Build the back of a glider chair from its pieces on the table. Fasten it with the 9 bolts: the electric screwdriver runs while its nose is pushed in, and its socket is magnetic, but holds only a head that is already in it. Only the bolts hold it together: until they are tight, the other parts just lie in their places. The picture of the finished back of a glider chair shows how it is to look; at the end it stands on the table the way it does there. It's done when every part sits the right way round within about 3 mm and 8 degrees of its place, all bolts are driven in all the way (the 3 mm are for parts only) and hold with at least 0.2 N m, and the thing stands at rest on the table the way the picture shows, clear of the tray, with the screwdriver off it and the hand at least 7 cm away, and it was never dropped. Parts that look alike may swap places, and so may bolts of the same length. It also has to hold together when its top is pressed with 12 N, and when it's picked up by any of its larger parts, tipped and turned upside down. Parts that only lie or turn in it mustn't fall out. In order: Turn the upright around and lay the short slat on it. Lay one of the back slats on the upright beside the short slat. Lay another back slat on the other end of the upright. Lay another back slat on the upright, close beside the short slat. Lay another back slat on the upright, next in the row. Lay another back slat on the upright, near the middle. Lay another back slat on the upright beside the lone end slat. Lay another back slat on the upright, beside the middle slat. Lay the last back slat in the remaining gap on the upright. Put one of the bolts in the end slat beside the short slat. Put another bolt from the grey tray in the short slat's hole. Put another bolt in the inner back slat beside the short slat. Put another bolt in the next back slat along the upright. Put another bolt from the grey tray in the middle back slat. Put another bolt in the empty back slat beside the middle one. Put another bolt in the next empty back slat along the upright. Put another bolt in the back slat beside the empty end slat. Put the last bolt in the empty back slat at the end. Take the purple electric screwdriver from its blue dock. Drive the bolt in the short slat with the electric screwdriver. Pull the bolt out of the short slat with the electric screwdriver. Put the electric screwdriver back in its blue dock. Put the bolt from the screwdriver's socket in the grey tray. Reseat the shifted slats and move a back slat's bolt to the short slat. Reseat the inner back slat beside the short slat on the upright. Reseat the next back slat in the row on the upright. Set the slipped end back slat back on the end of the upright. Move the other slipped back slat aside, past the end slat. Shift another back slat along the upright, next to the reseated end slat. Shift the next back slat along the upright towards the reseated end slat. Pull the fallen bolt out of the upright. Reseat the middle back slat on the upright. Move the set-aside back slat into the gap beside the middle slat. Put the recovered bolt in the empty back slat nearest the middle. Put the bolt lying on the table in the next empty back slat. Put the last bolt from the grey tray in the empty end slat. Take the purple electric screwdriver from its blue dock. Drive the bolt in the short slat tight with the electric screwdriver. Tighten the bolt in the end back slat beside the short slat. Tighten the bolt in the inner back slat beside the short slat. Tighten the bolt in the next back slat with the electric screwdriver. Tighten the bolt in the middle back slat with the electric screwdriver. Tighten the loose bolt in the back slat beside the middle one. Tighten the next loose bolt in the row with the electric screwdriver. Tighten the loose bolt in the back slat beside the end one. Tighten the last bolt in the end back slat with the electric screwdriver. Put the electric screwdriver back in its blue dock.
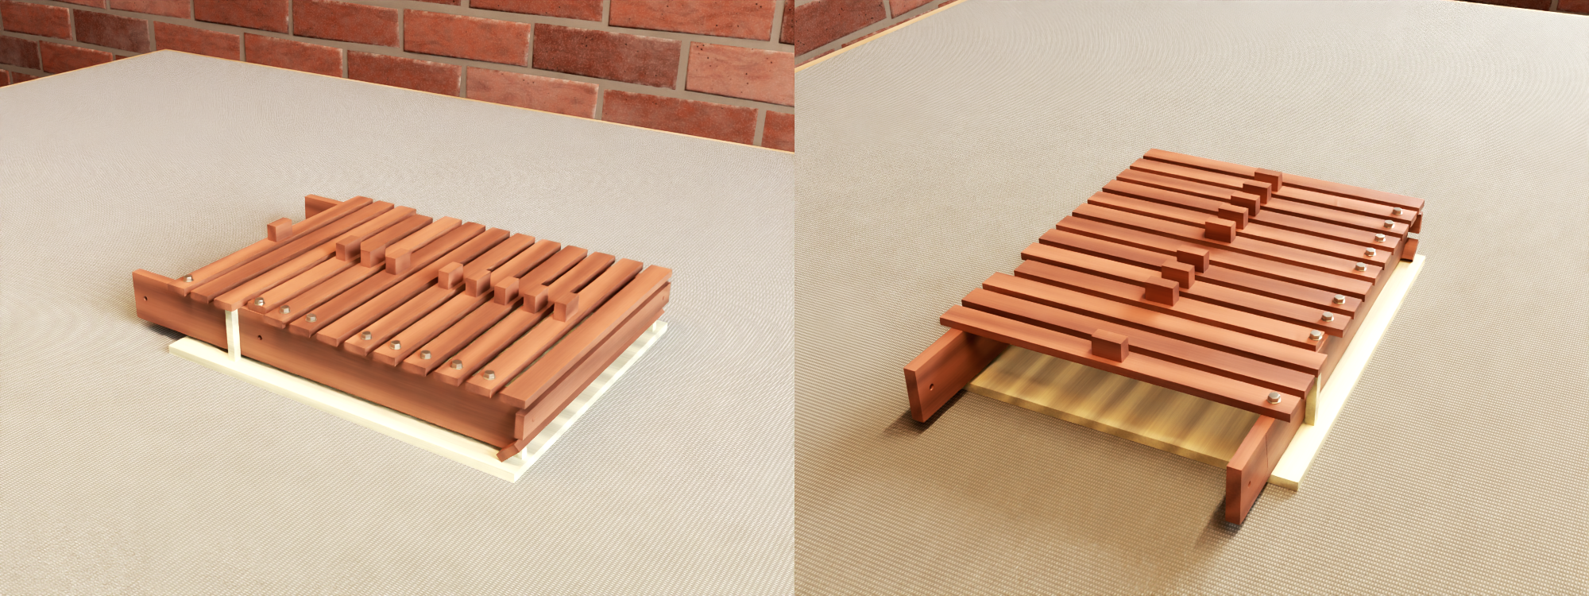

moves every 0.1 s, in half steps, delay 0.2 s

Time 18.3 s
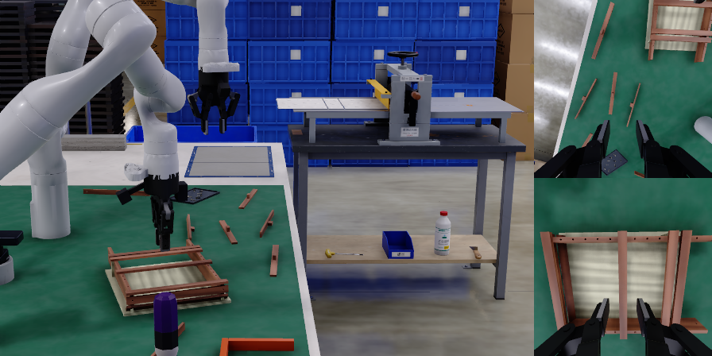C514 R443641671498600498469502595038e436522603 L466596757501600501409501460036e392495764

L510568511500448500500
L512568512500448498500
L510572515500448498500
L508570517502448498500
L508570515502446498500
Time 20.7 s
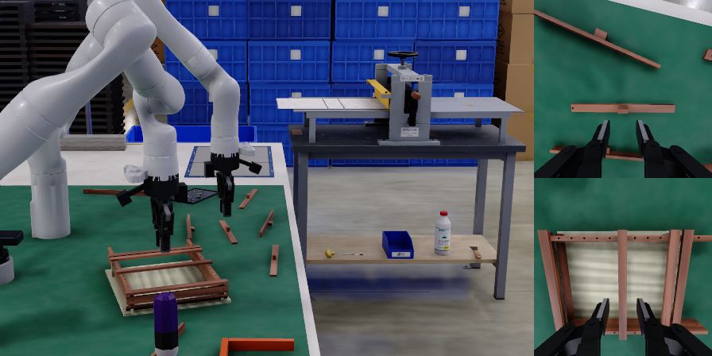C514 R444641671499600498468501595038e436522603 L472650766500600502522502403036e422511757

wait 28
R500502500 L500502500
R502518500 L502514500e509508493
R502538500 L502528502
R502552500 L502538502
R502554500500498500500 L506536501
R500546498 L502532500
R498534500 L504522499
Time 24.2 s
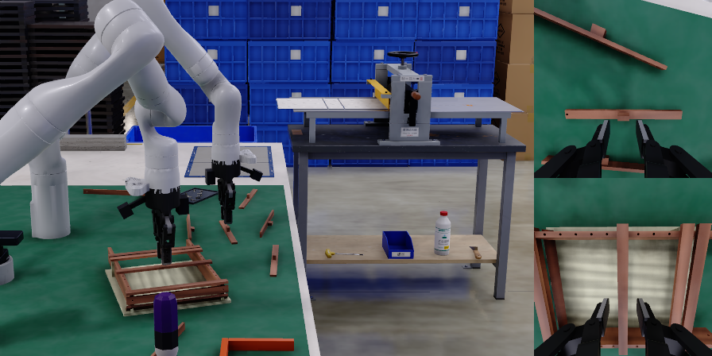C514 R444648671498600498468501595038e439525605 L473655767500600502522502403036e425514756

R500518502 L500514500
R500510500 L502506500
hold
hold
R502500500500500500462 L500500500500500500476
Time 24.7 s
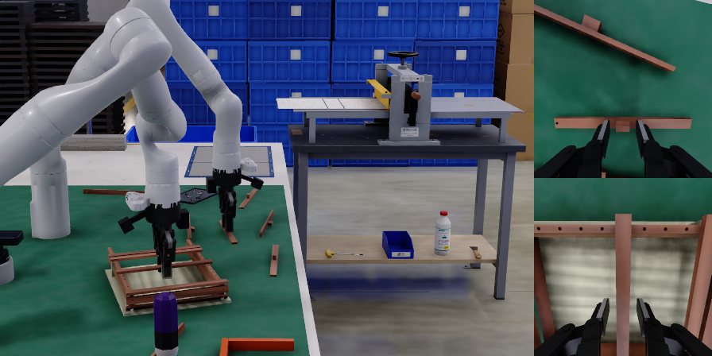C514 R444656671498600498468501595038e442529608 L474661767500600502522502403036e429517756

hold
R500500500
hold
hold
hold
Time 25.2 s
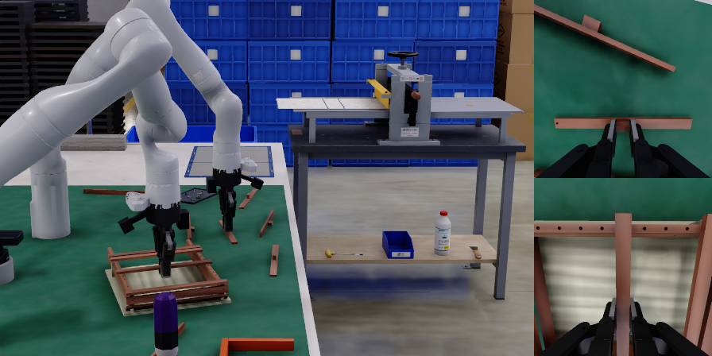C514 R444656671498600498468501595014e443529608 L474661767500600502522502403017e429517757

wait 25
R500498500
R500494500
R500488500
R500480500
R500478502500506500500
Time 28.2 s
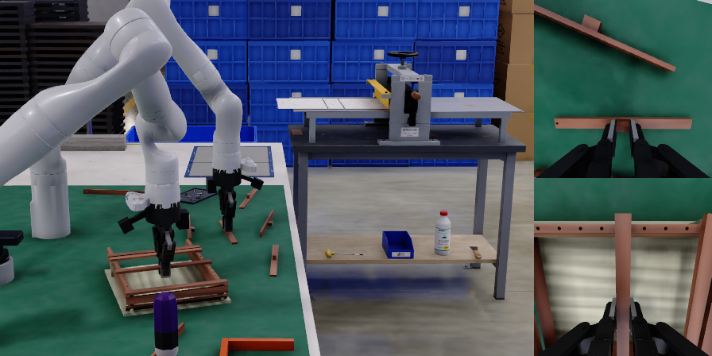C514 R444656671498600498468502595014e443529608 L474661767500600502522502403017e429517756

R498476502500512500500
R498480500500518500500
R496486499500522500500
R494494497500530500500
R492496501500534500500
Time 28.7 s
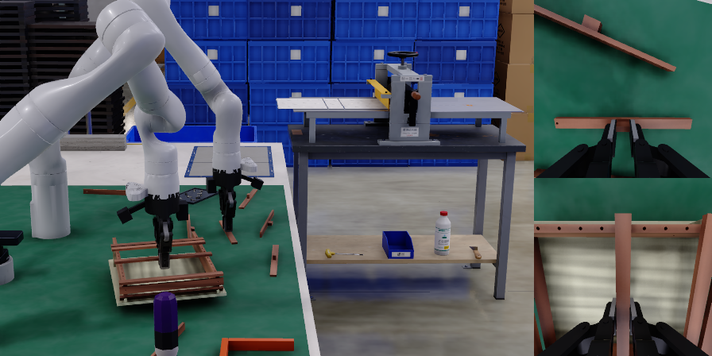C514 R444651671498600498476502597014e440526607 L474661767500600502522502403017e429517756

R492498501500536500500
R494498499500536500500
R494498501502536500500
R492496503502536500500
R492498501500538500500
